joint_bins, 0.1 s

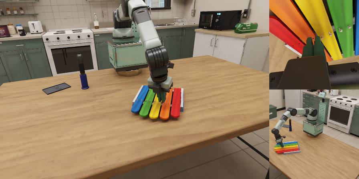R joints 7 72 6 60 9 62 41, 576 -15 62, -22 25 -94, -76 -65 0, 6. Camera 1168 -337 431, -86 28 -43, 32 95 -4

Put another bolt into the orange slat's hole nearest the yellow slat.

128 129 128 126 128 129 128 0
